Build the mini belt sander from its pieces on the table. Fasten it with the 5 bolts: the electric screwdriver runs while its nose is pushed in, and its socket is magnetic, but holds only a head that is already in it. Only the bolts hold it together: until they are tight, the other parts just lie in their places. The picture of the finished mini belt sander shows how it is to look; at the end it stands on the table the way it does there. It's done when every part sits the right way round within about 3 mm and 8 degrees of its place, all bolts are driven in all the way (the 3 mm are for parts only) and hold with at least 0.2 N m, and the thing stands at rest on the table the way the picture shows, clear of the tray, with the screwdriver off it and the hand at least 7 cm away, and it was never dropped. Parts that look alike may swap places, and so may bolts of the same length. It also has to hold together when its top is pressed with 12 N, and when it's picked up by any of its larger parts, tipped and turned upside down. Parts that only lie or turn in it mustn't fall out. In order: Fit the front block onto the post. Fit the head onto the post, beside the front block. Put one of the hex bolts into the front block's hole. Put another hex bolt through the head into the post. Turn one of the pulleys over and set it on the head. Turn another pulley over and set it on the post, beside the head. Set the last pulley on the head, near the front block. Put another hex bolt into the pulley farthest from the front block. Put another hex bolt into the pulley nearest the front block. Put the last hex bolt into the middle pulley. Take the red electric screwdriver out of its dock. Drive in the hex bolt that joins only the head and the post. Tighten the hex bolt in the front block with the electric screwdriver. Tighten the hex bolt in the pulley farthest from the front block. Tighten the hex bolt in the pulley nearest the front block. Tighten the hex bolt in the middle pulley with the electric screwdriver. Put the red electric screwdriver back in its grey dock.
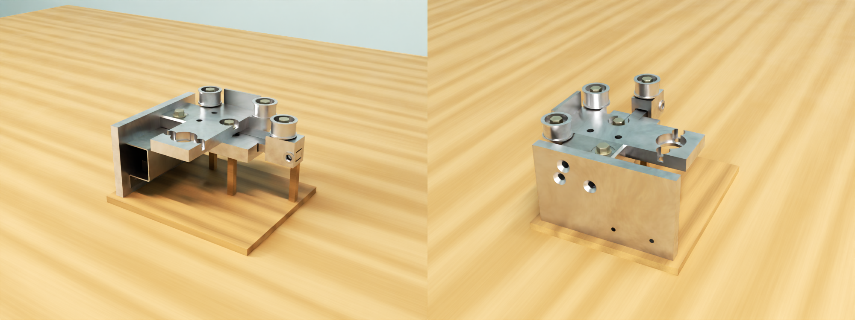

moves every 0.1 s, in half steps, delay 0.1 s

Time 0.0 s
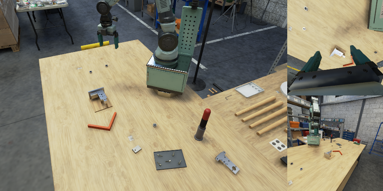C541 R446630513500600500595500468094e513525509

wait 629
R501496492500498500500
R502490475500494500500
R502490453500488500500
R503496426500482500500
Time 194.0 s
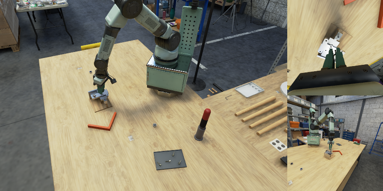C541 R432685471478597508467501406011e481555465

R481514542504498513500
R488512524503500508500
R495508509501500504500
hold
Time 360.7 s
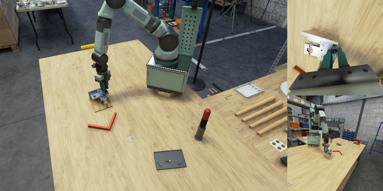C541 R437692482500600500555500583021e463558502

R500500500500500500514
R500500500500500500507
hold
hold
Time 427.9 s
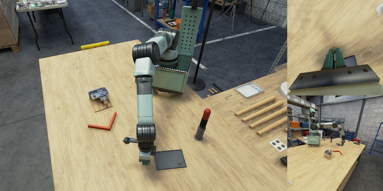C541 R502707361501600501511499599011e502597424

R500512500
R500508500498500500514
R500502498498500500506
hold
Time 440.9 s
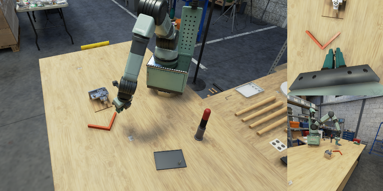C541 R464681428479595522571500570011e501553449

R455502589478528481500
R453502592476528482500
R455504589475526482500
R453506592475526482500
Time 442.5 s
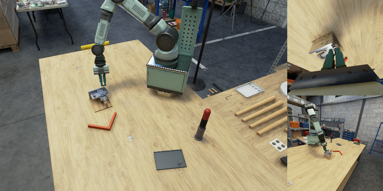C541 R435686485507595468598500520011e464560530

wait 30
R500502500
R500504500498500498500
R500506502
R500506502
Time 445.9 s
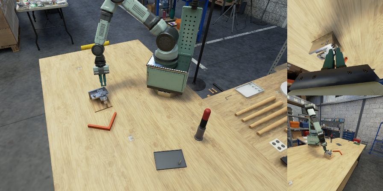C541 R435686485507594468598499520011e464561530

R500506500
R500504500
R500504500
hold
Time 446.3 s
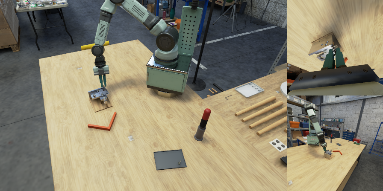C541 R435687485507594467598499520011e463562531

R500504500
hold
R500504500
R500504500
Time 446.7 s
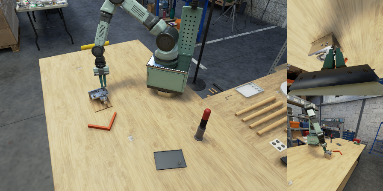C541 R435688485507594467598499520011e463562531

R500506500
R500508500
R500508500
hold
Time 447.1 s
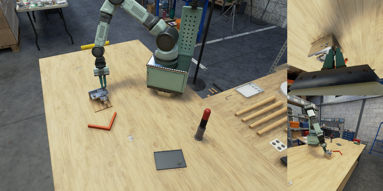C541 R435689485507594467598499520011e462564530

R500502500
hold
hold
Re500504512
hold
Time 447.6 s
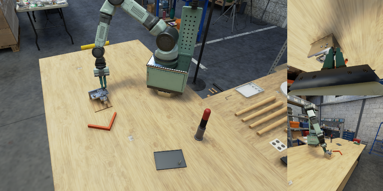C541 R435690485507594467598499520011e462564531

hold
hold
R500500500500500500514
R500500500500500500506
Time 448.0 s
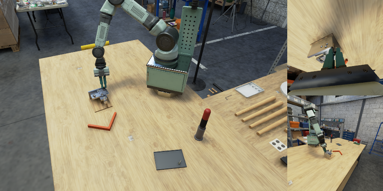C541 R435690485507594467598499520011e462564532

hold
hold
hold
hold
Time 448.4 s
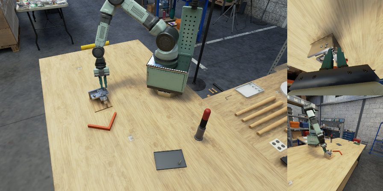C541 R435690485507594467598499520017e462564532

hold
hold
hold
hold
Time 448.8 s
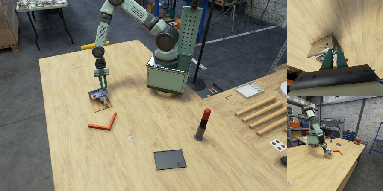C541 R435690485507594467598499520017e462564532

hold
hold
hold
hold
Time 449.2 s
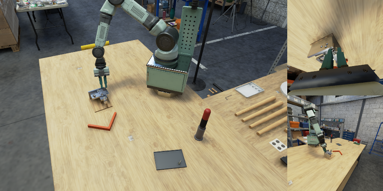C541 R435690485507594467598499520017e462564532

hold
hold
hold
hold
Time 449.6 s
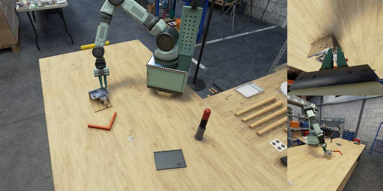C541 R435690485507594467598499520017e462564532

hold
hold
hold
hold
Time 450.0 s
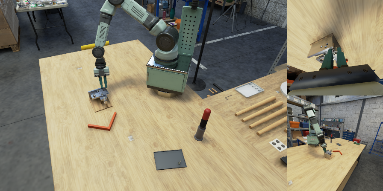C541 R435690485507594467598499520017e462564532

hold
hold
hold
hold
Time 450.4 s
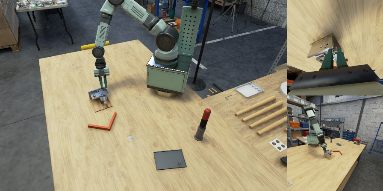C541 R435690485507594467598499520017e462564532

hold
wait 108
R500498500
R500484500
R501466496
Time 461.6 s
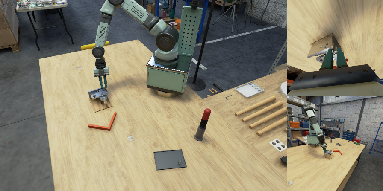C541 R435689485507594467598499520017e463563532

R508464478502504500500
R518472454502508502500
R530480430504512501500
R542486415506514501500
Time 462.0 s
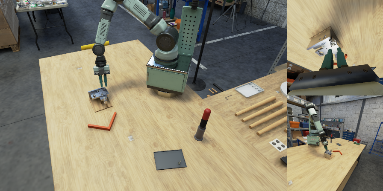C541 R439682476505595469599500515017e466557524

R549492408508516501500
R551494408506516501500
R552496405506516501500
R554496405506516501500
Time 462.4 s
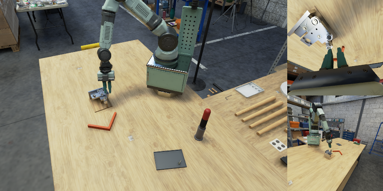C541 R449681457501596473600500503017e469551502

R555498409506514501500
R555500411506514499500
R559502408506514499500
R557506411506514499500
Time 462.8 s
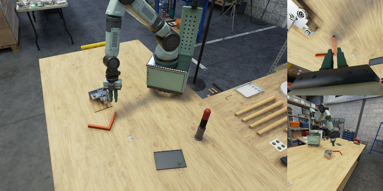C541 R460681437499597477600500492017e478549479

R560506412506514499500
R567506409508514499500
R570504414508514501500
R573506420506514499500
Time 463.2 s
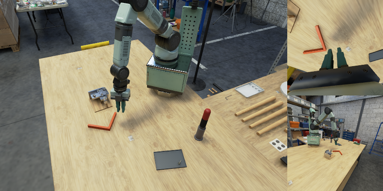C541 R473682419497598483598500482017e493550458

R572506424506514499500
R572506424506514499500
R574508424506514499500
R576512424506514499500
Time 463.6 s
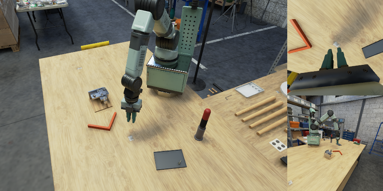C541 R489683403497599487596500472017e510554444

R579514427506512499500
R581516429504512499500
R584518432504514499500e584538459
R588518436506514497500
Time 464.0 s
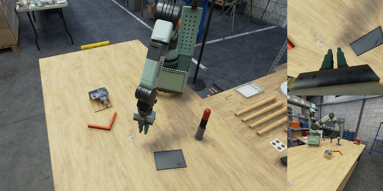C541 R505687388496600491593500463017e527561434

R589516438506514497500
R587516440506514497500
R591524441504514497500
R586530448504512497500
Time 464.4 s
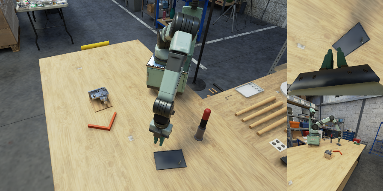C541 R524691375498600496588500453017e542570428

R587536452506512497500
R581536455504512497500
R571540463504510497500
R554542474502508500500
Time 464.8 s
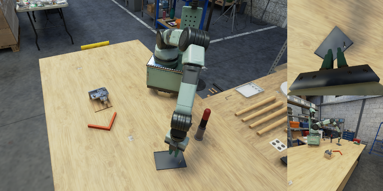C541 R541698365500600499584500446017e552583424

R530538487
R515530495500502498500
R504516497
hold
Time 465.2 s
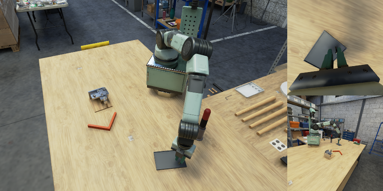C541 R545705364500600500583500444017e554589422

hold
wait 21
R500502500500498500500
R502508500
R504510497500496502500
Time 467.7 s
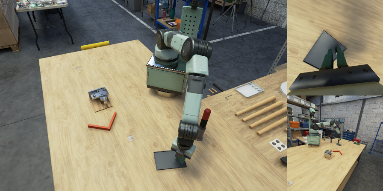C541 R545705364500600500583500445017e554590422

R504512497
R502512500
R500512502
R500510500
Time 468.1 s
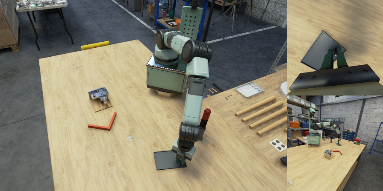C541 R546707363499600500584501446017e555592421

hold
R500504500500500500483
hold
hold
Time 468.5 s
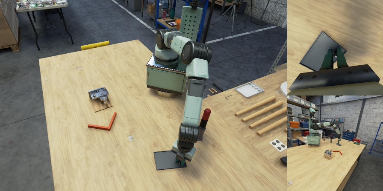C541 R546709363499600500584500446016e555593421

hold
hold
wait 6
Re481496497
hold
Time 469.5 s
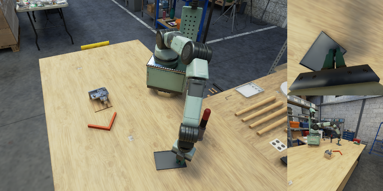C541 R546709363499600500584501446011e553592421

hold
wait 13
R500498500
R500486500
R498472500
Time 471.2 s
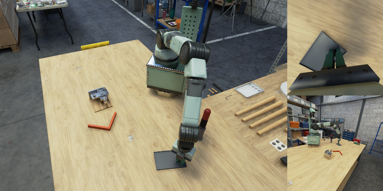C541 R546708363499600500584500446011e552591421

R490462512500504500500
R479458528500510500500
R464466549500518500500
R453480569500526500500
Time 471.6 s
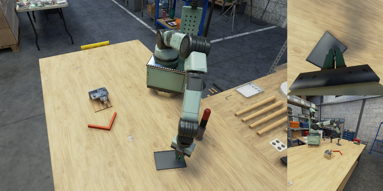C541 R543700367499600499582500442011e551581424

R450490586500530500500
R455498589500530502500
R455506591500530502500
R461514590500530502500
